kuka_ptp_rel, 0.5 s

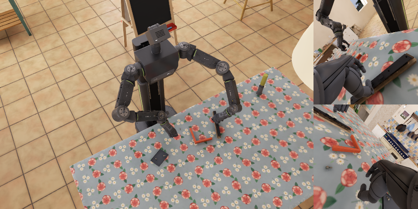R joints 79 45 -121 120 14 -53 91, 443 -114 812, 4 2 -100, 94 34 5, 12, tips 14 23 90, 14 57 92, 5 36 62, -8 34 56, -18 33 50. L joints 81 36 -117 56 -35 72 63, 522 227 823, -2 -5 -100, 45 89 -5, 12, tips 14 -22 91, 14 -57 92, 5 -36 63, -8 -34 55, -18 -33 50. Torso joints 733. Base. Camera 1315 -608 2513, -55 25 -80, 49 87 -6

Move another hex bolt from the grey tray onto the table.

R: PTP_REL {A1 -4.23, A2 0.80, A3 4.24, A4 -1.17, A5 1.67, A6 -13.15, A7 11.84}
R: GRIP(11.8)
L: PTP_REL {A1 -0.52, A2 -0.33, A3 0.06, A4 -0.68, A5 0.08, A6 -0.03, A7 -0.40}
L: GRIP(11.5)
SET_torso({t1 3.7})
